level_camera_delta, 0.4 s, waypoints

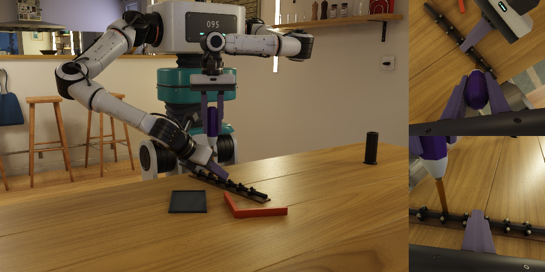R 55 341 1073, 61 60 52, 66 -1 -76, 0. L 24 215 1133, 0 100 0, -99 0 -11, 32. Base. Camera 379, 0 20 98, 100 0 0

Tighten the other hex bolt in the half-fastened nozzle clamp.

R498507501499500502501 L498491499500500500468 B500500500
